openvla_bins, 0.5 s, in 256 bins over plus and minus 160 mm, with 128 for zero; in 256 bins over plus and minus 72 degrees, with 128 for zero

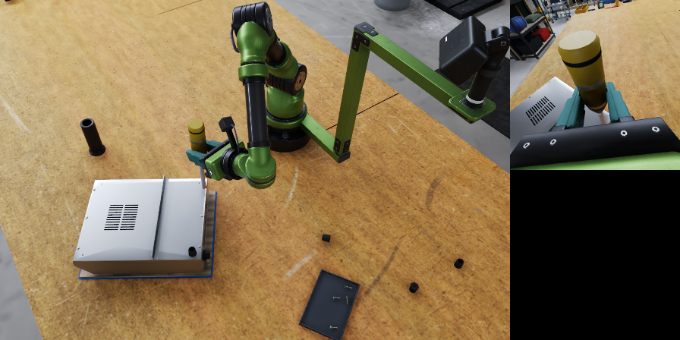R -130 -45 1086, -65 -21 73, 70 -53 47, 36. Camera 997, -1 -66 -75

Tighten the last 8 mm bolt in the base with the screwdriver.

129 132 131 128 128 128 1
